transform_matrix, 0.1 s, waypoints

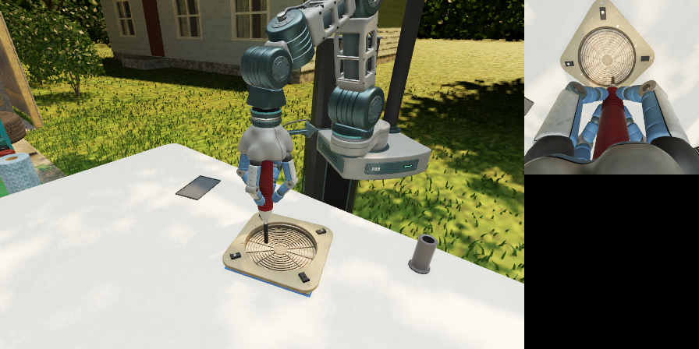R 360 -399 198, 1 0 -100, 80 -60 1, 27, tips 0 -21 156, 23 0 156, 0 25 156, -22 0 157. Base. Camera 879 -498 523, -87 15 -47, 17 98 0
matrix: 0.601 0.799 0.007 0.360 0.799 -0.601 -0.004 -0.399 0.001 0.008 -1.000 0.198; gripper: 0.027; thumb: 0.000 -0.021 0.156; index: 0.023 0.000 0.156; middle: 0.000 0.025 0.156; ring: -0.022 0.000 0.157
base: 0.000 0.000 0.000

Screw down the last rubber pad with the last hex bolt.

matrix: -0.011 1.000 0.003 0.431 1.000 0.011 -0.007 -0.363 -0.007 0.003 -1.000 0.197; gripper: 0.013; thumb: 0.001 0.001 0.144; index: -0.014 -0.004 0.131; middle: 0.003 -0.011 0.134; ring: 0.017 -0.003 0.127
base: 0.000 0.000 -0.001
